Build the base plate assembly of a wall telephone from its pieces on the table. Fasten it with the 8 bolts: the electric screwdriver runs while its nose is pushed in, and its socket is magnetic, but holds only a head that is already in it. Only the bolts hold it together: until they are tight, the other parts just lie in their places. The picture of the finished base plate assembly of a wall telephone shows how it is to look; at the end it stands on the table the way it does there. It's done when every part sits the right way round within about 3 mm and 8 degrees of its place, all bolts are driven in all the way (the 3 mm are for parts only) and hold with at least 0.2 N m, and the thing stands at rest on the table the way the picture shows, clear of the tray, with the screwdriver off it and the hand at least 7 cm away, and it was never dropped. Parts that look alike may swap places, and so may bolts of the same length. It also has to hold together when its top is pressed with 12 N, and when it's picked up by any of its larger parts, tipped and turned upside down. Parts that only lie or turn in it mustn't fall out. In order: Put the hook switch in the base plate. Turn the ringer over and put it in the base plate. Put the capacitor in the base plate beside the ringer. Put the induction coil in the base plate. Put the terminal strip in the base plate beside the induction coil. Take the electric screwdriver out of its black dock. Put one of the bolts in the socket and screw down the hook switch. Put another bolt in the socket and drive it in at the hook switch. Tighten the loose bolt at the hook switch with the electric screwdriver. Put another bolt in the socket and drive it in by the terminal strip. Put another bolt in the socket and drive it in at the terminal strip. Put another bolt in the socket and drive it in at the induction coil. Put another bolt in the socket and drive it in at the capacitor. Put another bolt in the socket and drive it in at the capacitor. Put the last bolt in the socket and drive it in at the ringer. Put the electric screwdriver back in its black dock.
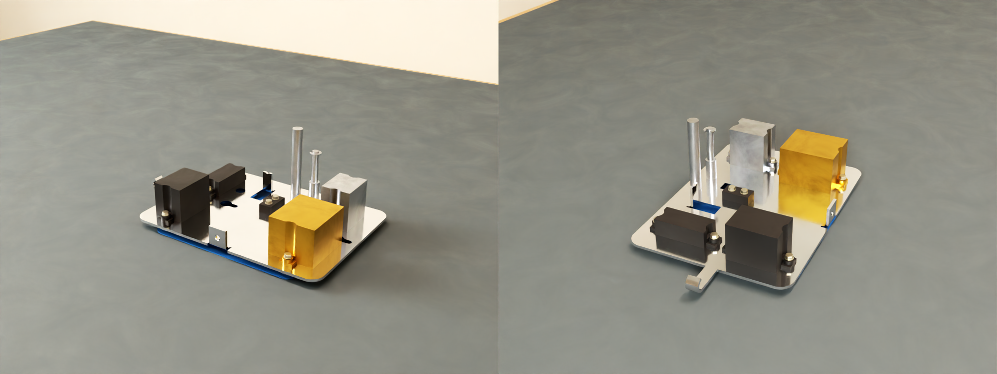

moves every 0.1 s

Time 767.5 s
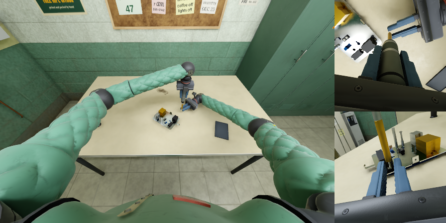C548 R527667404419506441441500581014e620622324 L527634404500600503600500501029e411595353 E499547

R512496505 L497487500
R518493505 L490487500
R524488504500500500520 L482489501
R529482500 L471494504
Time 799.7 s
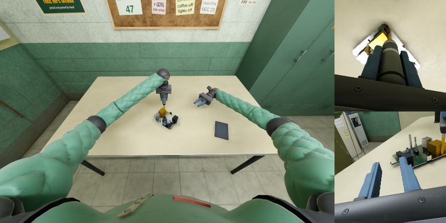C548 R554652404419506441441500581031e636614319 L491648413500600503600500501029e396626333 E499547

R499498498 L499492498e498487508
L499486498e498483510
L500475498e497475514
L499470497e494469516
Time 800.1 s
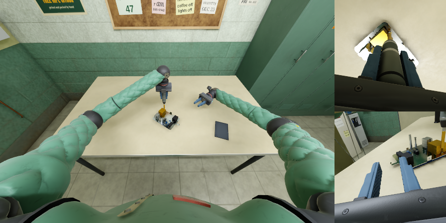C548 R554652403419506441441500581031e637613318 L491642412500600503600500501029e392619336 E499547

L499466498e491461519
L496466498e487456518
L486469496e479456512
L475477493e475470502
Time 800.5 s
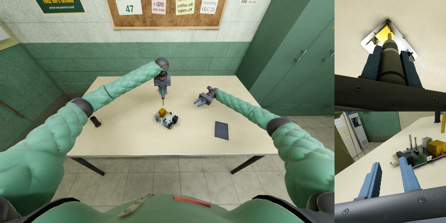C548 R553652403419506441441500581031e637613318 L489631412500600503600500501029e384602342 E499547

L464485490
L457493489
L452495488
L451496486
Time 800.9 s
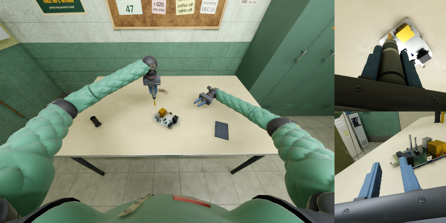C548 R554652403419506441441500581031e637613318 L470627407501600503600499501029e370598336 E499547

L449497485e463496477
L449498485
L449498486
L450498486
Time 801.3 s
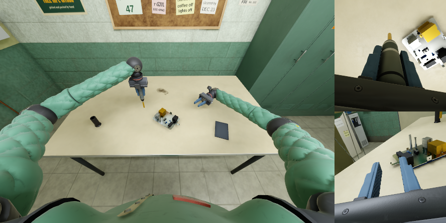C548 R554652403419506441441500581031e637613318 L449626401501600503600499501029e352596324 E499547

L449498485
L450497485e469491472
L452497486
L452496487
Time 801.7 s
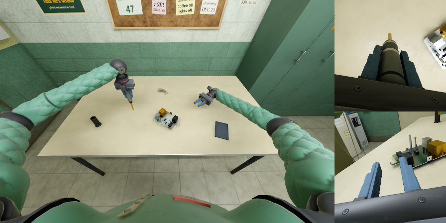C548 R554652404419506441441500581031e638614318 L428626396501600503600499501029e338592311 E499547

L450497486
L451496486
L449497485
L450497486e477486470
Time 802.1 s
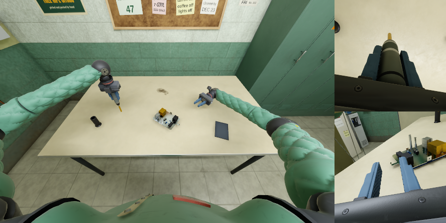C548 R554652404419506441441500581031e638614319 L407626390501600503600499501029e325588295 E499547

L450496486
L449495485
L451496484
L450496483
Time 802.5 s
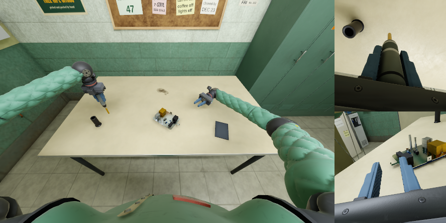C548 R554652404419506441441500581031e638614319 L386625384501600503600499501029e315580280 E499547

L450496483
L450495485
L453496488
L462497490
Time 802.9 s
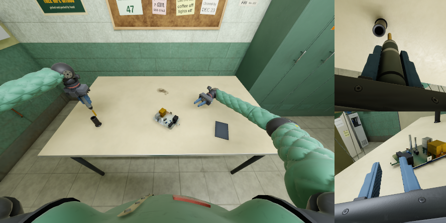C548 R554652404419506441441500581031e638614319 L365624379501600503600499501029e308572265 E499547

L474497493
L486496496500500501500
L495497498
hold
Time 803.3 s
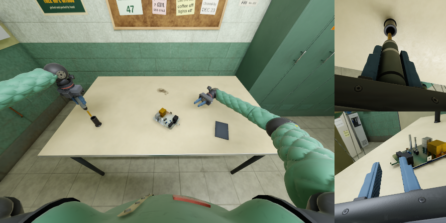C548 R554652404419506441441500581031e638614319 L360624378500600502600500501029e307569260 E499547

hold
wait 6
L500497499
hold
hold
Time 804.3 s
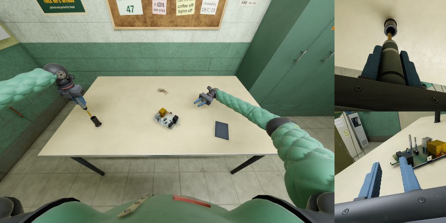C548 R554652404419506441441500581031e638614319 L359624378500600502600500501029e307569260 E499547

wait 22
L501499499
L501502500
L502506501501500500500
L501510501
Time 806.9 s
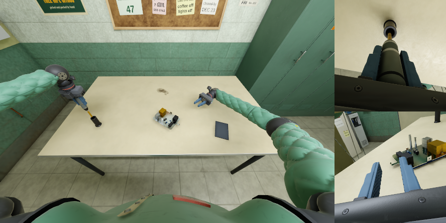C548 R554652404419506441441500581031e638614319 L360627379500600503600500501029e307570260 E499547

L501514500502500500500
L501517500
L501519500
L502523501
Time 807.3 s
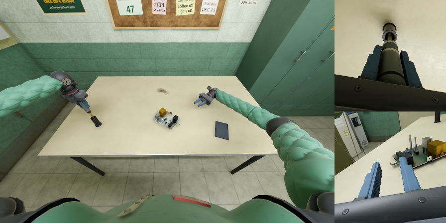C548 R554652404419506441441500581031e638614319 L360635379500600504600499501029e307572260 E499547

L502526500
L503526498
L502521497
L501515498
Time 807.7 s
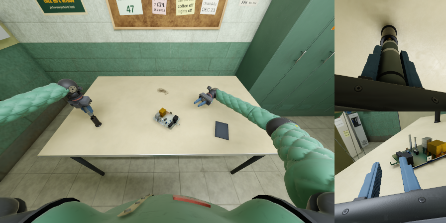C548 R554652404419506441441500581031e638614319 L360645379500600505600500501029e308575261 E499547

L500509499
L500505499
L500503499
L501504499
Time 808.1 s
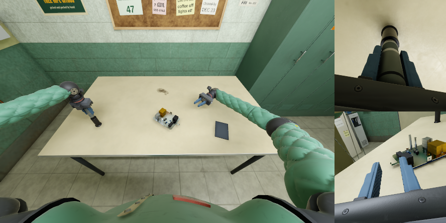C548 R554652404419506441441500581031e638614319 L360650379500600504600499501029e308577261 E499547

L501503500
L501501501
hold
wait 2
L500500501
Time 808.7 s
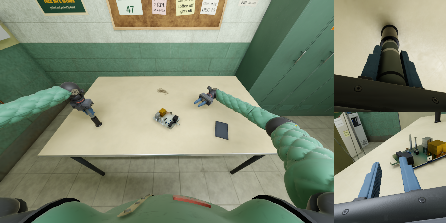C547 R554652405419506441441500581031e637614320 L360650379501600503600499501029e308577262 E499547

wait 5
L501501502502500501527
hold
hold
hold
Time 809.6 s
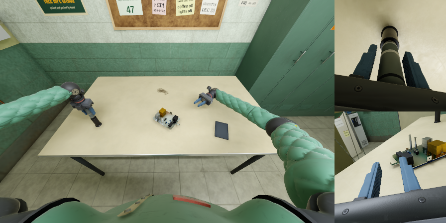C547 R554652405419506441441500581031e637614320 L360651380500600503600500501044e308578262 E499547

hold
hold
L501494497
L500490497
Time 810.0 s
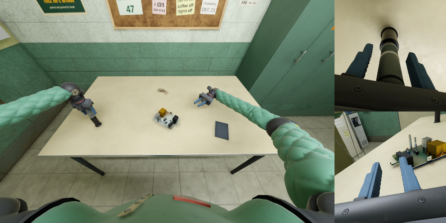C548 R554652404419506441441500581031e638614319 L360650379500600505600500501056e308577261 E499547

L500484498
L501475500
L501468501
L501462500
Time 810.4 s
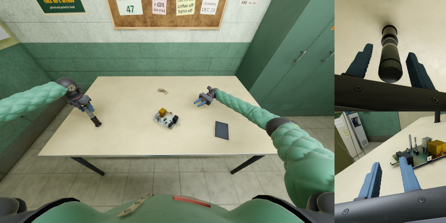C548 R554652404419506441441500581031e638614319 L360643379500600505600500501056e308575260 E499547

L501460499
L501461498
L501469498
L501478499
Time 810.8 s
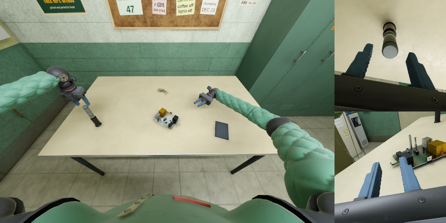C548 R554652404419506441441500581031e638614319 L360627379500600505600500501056e307571260 E499547

L501487499
hold
hold
L501498499
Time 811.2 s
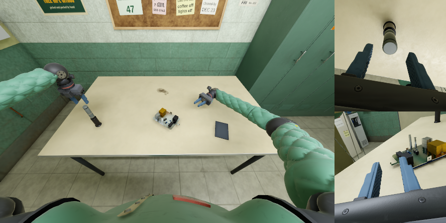C548 R554652404419506441441500581031e638614319 L360624379500600505600500501056e307571260 E499547

hold
hold
hold
hold
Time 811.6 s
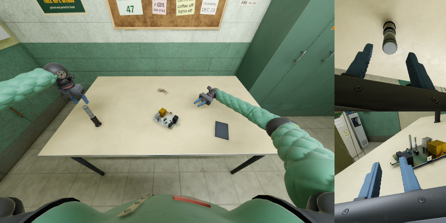C548 R554652404419506441441500581031e638614319 L360624379500600505600500501056e307571260 E499547

hold
hold
hold
hold
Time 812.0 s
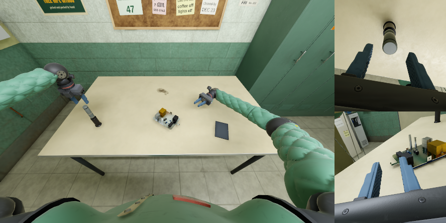C548 R554652404419506441441500581031e638614319 L360624379500600505600500501056e307571260 E499547

done
